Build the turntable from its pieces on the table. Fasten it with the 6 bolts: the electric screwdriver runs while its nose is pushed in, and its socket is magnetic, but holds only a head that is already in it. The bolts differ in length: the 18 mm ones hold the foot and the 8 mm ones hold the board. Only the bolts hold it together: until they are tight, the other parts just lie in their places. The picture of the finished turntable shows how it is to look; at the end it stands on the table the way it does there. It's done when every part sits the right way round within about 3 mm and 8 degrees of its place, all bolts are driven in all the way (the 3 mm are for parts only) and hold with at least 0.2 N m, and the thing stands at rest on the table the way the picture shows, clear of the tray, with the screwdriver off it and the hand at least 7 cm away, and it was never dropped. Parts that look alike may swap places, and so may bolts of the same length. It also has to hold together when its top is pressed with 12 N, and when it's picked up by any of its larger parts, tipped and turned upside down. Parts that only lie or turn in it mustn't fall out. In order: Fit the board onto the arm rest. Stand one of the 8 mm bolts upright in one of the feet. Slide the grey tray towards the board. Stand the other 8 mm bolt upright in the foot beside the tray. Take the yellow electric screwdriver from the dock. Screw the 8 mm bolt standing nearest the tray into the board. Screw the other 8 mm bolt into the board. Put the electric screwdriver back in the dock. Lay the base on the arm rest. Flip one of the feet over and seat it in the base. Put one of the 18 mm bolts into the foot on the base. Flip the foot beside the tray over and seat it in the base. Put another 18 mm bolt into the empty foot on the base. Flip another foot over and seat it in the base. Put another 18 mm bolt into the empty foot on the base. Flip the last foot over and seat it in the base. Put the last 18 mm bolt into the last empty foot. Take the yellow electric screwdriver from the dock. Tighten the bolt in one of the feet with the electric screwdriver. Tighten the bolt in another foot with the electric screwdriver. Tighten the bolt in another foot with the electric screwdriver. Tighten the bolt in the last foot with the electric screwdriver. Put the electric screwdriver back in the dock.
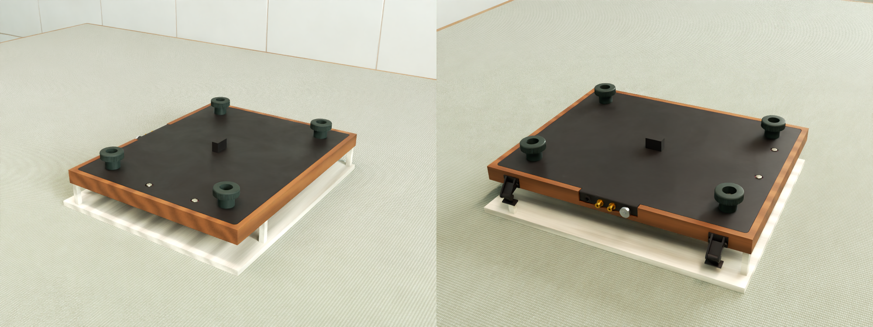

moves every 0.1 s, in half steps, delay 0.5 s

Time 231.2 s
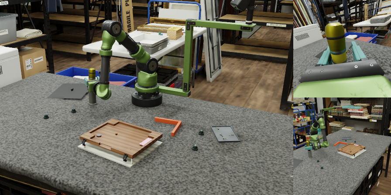C521 R427653704460501592592500540058e460576666

hold
hold
hold
hold
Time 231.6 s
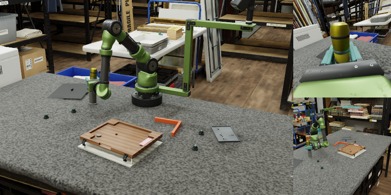C521 R426652704459501591591501541044e460576666

hold
hold
hold
hold
hold
hold
hold
R504504502502500496514
R504504502502500496503
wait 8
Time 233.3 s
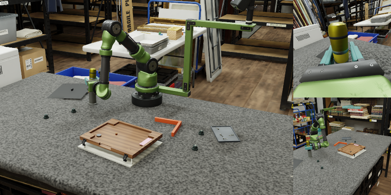C521 R426653704459501591591501541048e460576666

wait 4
R506502502500502498460
R506502502500502498460
R506502502502500498460
hold
R508502505502500498490
R506502502502500498490
R506502502502500496490
hold
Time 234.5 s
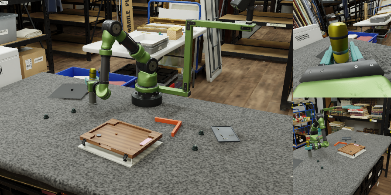C521 R426653704459501591591501541044e460576666

hold
hold
hold
hold
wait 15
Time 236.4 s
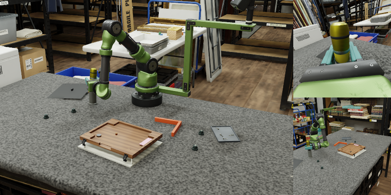C521 R426653704459501591591501541044e460576666

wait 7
R506498504
R506482504
R506460504
R506438502
R502426498
R502422496500502500500
R512428497500506502500
R541444493500516502500
R567462487502526500500
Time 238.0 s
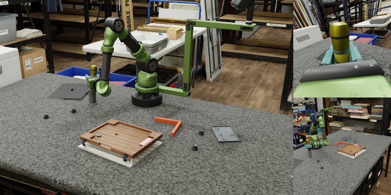C521 R427645704459501591591500541044e466570669

R586482482502532500500e514496497
R598498479500538500500
R604502474500540500500
R607502468500538500500
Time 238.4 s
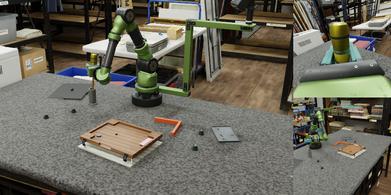C521 R431630704465501594594500535044e477561676

R605502466500538500500
R597502467500536500500
R579502470500530500500
R562500473502522500500
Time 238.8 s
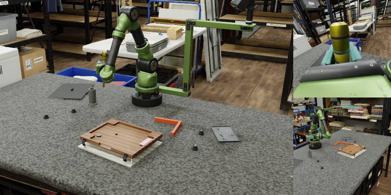C521 R451628699490501599599500510044e480561674

R546500479502516500500
R537500483500514500500
R544500477500518500500
R561500469500522500500e496504496
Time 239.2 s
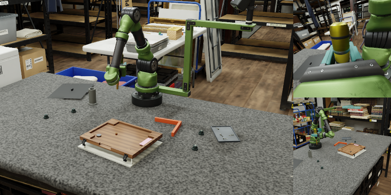C521 R471629692514501599599499486044e482562671

R579500458500528500500
R592498451500532500500
R592496447500534500500
R584496448500532500500
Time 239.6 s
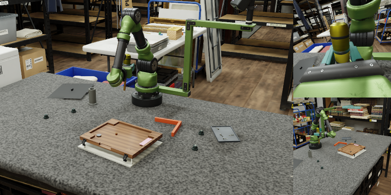C521 R481629688526501597597499474044e483563669

R567498457500526500500
R551500468500520500500
R538500475500516500500
R536500475500514500500
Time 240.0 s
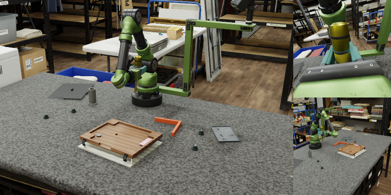C521 R499629678546501589589499454044e484563667

R547502467498518500500
R562502455498522500500
R577502442500528500500
R583500434500534500500
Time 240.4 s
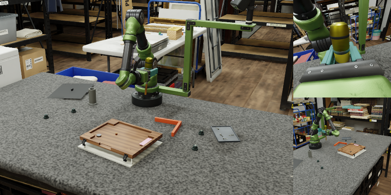C521 R511629670560500580580499440044e488564665

R579498434500534502500
R569496439500530502500
R554498452500524500500
R539500465500518500500
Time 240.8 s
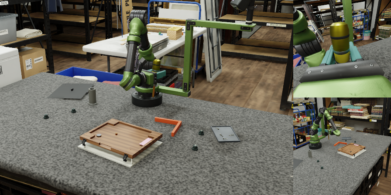C521 R521629662569501572572498431044e492564663

R530500470500516500500
R532500468500516500500
R546502455500520500500
R559508442498526500500
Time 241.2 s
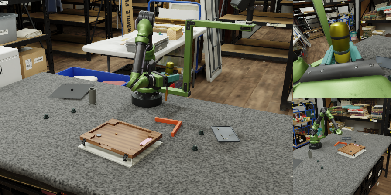C521 R538629648585501553553499416044e502565660

R566514429498532500500
R570522421500536500500
R570530419500540502500e559524486
R566538421500540502500e543524485
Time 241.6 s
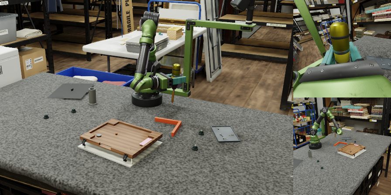C521 R546630640591500542542499409044e508566659

R558540422500538500500e525524482
R551538430500534500500e521524482
R540534443500528502500e519520485
R529530458500520502500
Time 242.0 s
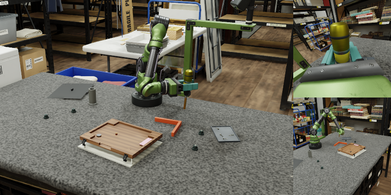C521 R561634624598500519519498402044e520571656

R516524473500512500500e507516486
R509518487500506500500
R502512494
R500508498
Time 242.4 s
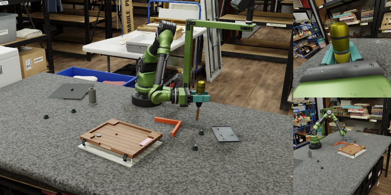C521 R571642611600500497497498400044e524575652

R498506500
hold
hold
hold
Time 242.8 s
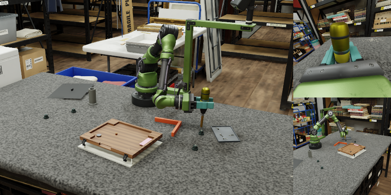C521 R575647605599500489489498401044e526579649

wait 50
R498496500496500498500
R498494502492500495500
R498494502492500495500
hold
R498498500498500498500
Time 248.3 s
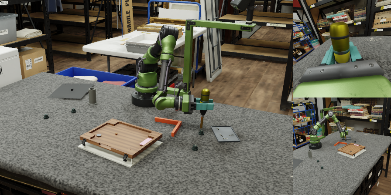C521 R574648605599500489489498401044e526580649

R500498500498500498500
R500498500
hold
hold
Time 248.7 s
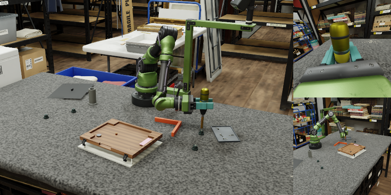C521 R574647606599497489489494401044e525580648

hold
hold
hold
hold
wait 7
